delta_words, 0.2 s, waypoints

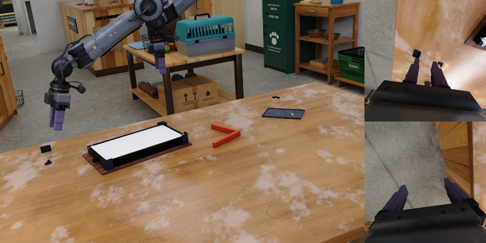R -140 432 1885, 0 100 0, 22 0 -98, 94. L -494 485 1389, -26 95 -14, 58 4 -81, 32. Base. Camera 583, -3 35 94, 100 10 0

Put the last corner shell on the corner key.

R right 0 L left 11 down 11 away 4 tipnear 3 cw 8 tipleft 4 close 3
